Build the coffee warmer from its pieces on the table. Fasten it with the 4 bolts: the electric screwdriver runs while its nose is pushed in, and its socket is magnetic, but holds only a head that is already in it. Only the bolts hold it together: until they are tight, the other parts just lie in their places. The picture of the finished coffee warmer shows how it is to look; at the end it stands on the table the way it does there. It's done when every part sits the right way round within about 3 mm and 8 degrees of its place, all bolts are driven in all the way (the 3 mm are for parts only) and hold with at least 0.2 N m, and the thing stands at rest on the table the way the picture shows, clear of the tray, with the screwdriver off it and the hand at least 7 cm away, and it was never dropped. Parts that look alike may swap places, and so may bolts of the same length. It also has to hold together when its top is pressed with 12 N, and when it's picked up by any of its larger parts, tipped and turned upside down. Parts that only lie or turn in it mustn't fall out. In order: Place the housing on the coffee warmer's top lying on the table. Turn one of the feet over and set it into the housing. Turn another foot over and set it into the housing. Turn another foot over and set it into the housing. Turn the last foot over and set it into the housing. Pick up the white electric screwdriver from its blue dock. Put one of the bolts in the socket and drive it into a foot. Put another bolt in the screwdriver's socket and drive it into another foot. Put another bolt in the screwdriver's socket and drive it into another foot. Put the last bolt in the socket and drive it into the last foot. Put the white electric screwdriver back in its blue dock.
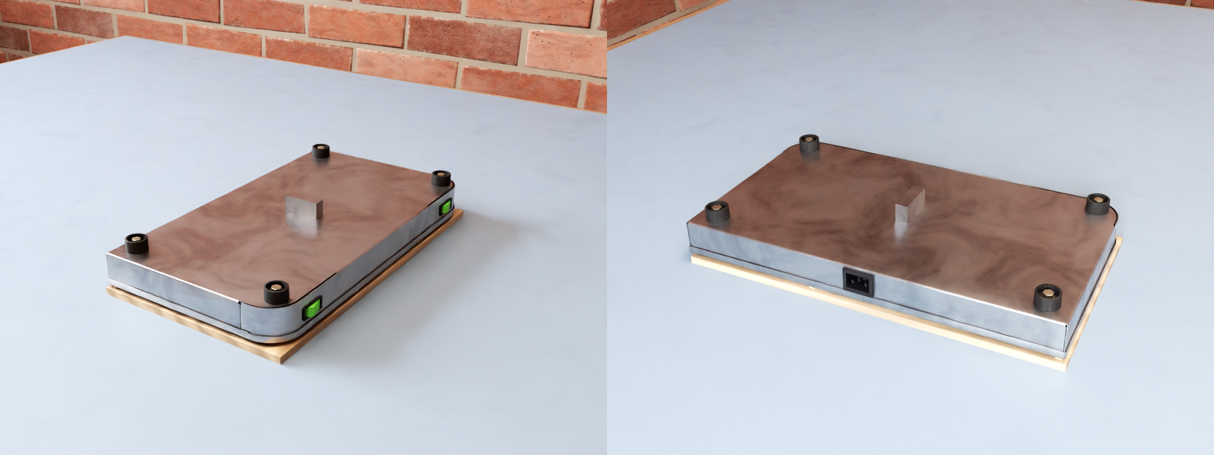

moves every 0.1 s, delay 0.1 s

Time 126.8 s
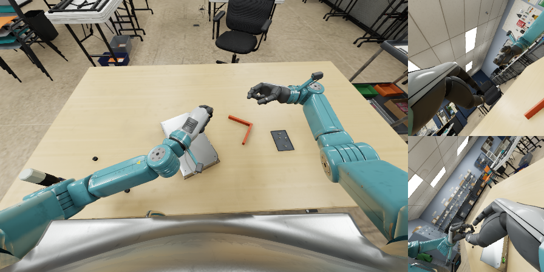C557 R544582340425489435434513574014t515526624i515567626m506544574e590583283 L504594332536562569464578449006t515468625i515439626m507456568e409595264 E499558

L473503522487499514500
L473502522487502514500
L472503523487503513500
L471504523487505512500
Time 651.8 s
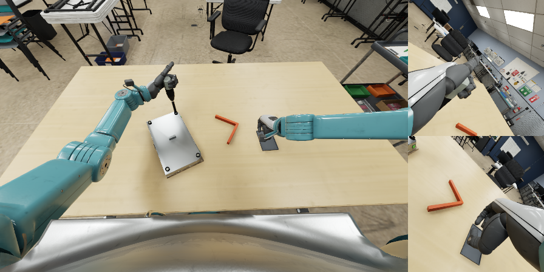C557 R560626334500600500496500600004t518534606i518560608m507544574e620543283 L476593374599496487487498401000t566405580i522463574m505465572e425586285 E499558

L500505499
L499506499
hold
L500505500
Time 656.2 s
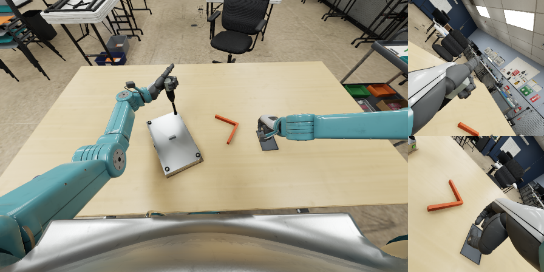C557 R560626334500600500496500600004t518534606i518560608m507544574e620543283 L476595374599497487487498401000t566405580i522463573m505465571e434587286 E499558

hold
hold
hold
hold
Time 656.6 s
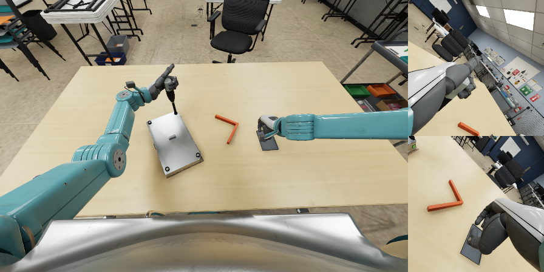C557 R560626334500600500496500600004t518534606i518560608m507544574e620543283 L477595374599497487487499401000t566405580i522463573m505465571e434587286 E499558

hold
hold
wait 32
E501500
E515500
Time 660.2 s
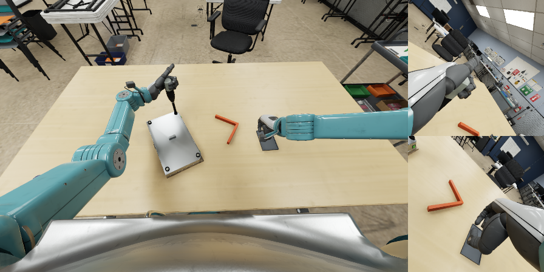C557 R560626334500600500496500600004t518534606i518560608m507544574e621543283 L477595374599497487487499401000t566405580i522463573m505465571e434587286 E499558

E536501
E553501
E550501
hold
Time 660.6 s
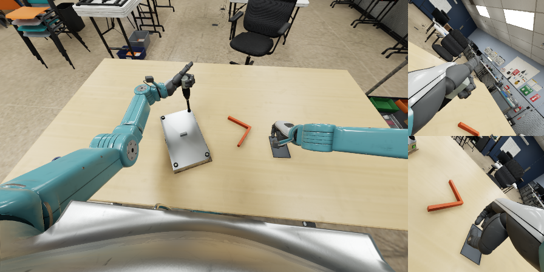C557 R569626324500600500509500600004t518534606i518560608m507544574e622543265 L492595375596497474474499403000t566405580i522463573m505465571e438587294 E508558

hold
hold
hold
hold
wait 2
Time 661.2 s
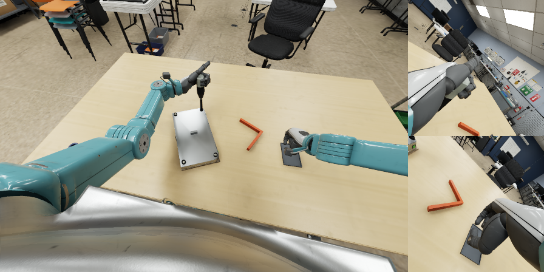C558 R585624317500600500519500598004t518534606i518560608m507544574e632541254 L513593376593497464464499407000t566405580i522463573m505465571e451585301 E512558

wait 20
L499506500
L499504500
L499502499
L499498499
L499494499
L498489499
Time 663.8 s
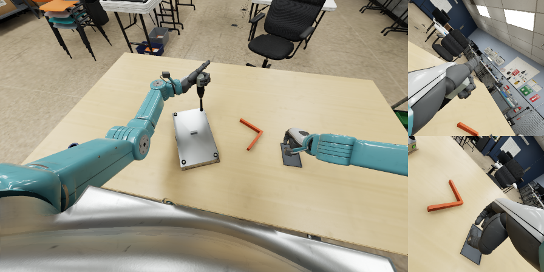C558 R585624317500600500519500598004t518534606i518560608m507544574e632541253 L513592375593497465464498407000t566405580i522463573m505465571e451585300 E512558

L495482498
L489477495501498499500
L479479492501496500500e482516485
L469480490501495499500e468517482
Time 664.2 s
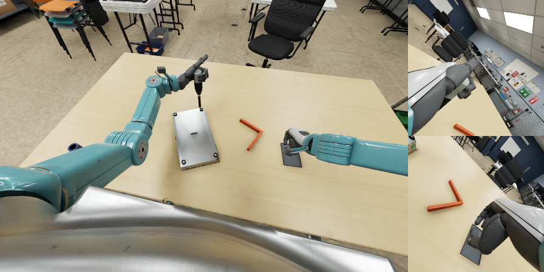C558 R585624317500600500519500598004t518534606i518560608m507544574e632541253 L510585374594495466466498406000t566405580i521463573m505465571e450588297 E512558

L462482487502494499500e460515479
L458485484502493499500
L456488482502492499500
L454491482502492498500
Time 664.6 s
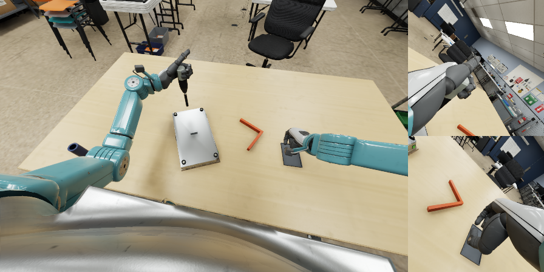C558 R585623317500600500519500598004t518534606i518560608m507544574e632540253 L493578368597495476476501403000t566405580i521463573m505465571e435595288 E512558

L452493482502491498500
L451495481501490499500
L453496480501490499500
L454497479501490498500
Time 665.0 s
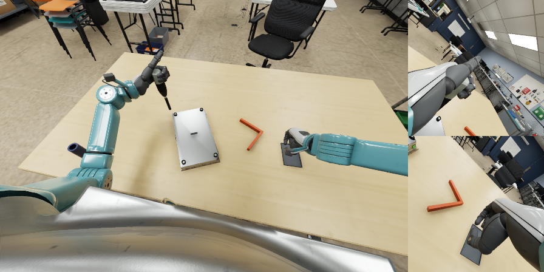C558 R585624317500600500519500598004t518534606i518560608m507544574e632541253 L473575361599493490490503401000t566405580i521463573m505465571e425600274 E512558

L454497480501489498500
L453497480501488499500i501498493
L453497481501488499500
L454496480500487499500
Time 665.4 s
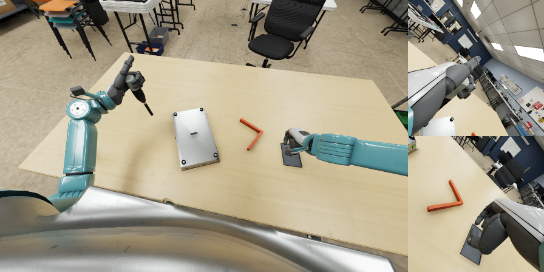C558 R585624317500600500519500598004t518534606i518560608m507544574e632541253 L454574353599491507507504400000t566405580i522463573m505465571e418602259 E512558

L455495479500487499500
L455495477500488499500
L455495478499488499500
L455495479499489500500
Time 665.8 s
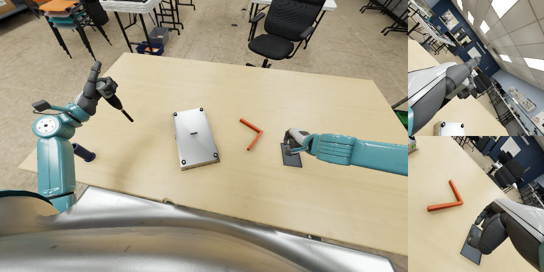C558 R585624317500600500519500598004t518534606i518560608m507544574e632541253 L435571344596489525526503403000t566405580i522463573m505466571e415602245 E512558

L455494478499490500500
L455494477498491501500
L454495477498493501500
L454495477498494502500
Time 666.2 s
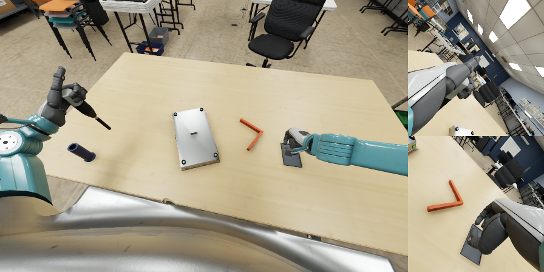C558 R585624317500600500519500598004t518534606i518560608m507544574e632541253 L416569335592490539539501408000t566405580i522463573m505466571e413600234 E512558

L455497477498495502500
L457499478498496502500
L460501480498496502500
L465503484498497502500
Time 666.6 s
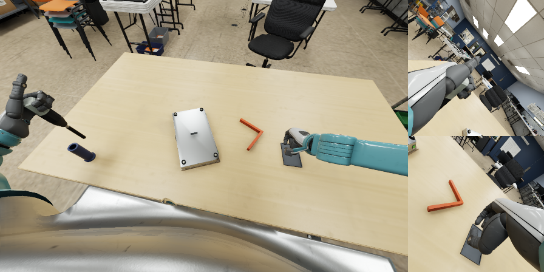C558 R585624317500600500519500598004t518534606i518560608m507544574e632541253 L397568326589493546546499411000t566405580i522463573m505466571e408596228 E512558

L473505489i500498493
L482506494499499501500
L491507497
L498505499
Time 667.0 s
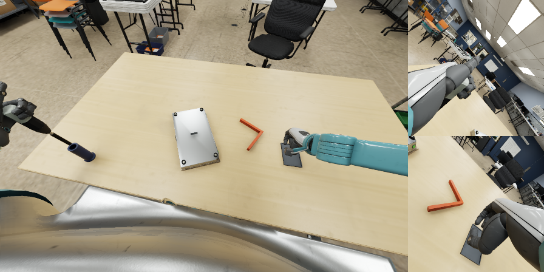C558 R585624317500600500519500598004t518534606i518560608m507544574e632541253 L386571321587495548548499412000t566405580i522464573m505466570e405594227 E512558

L500502500
L500501500499500501500
L500500500
hold
